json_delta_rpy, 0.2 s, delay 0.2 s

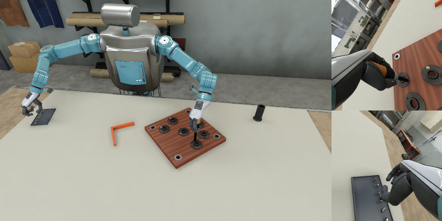R 593 -460 806, 5 -2 -100, 83 -55 6, 8, tips 18 31 106, 18 64 108, 6 44 74. L 654 480 886, 5 10 -99, -94 35 -2, 19, tips 17 -23 124, 24 -59 126, 6 -54 125. Base. Camera 1351 481 1550, -76 -16 -63, -18 98 -3

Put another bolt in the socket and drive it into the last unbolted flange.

{"right": {"position": {"x": 0.5, "y": 0.2, "z": -2.7}}, "left": {"position": {"x": 0.0, "y": 0.0, "z": -0.5}, "grip": 0.05, "thumb": {"thumb_x": -3.7, "thumb_y": 23.5, "thumb_z": 8.0}, "index": {"index_x": 3.1, "index_y": -13.9, "index_z": 6.1}, "middle": {"middle_x": 0.8, "middle_y": -6.0, "middle_z": 3.0}}}
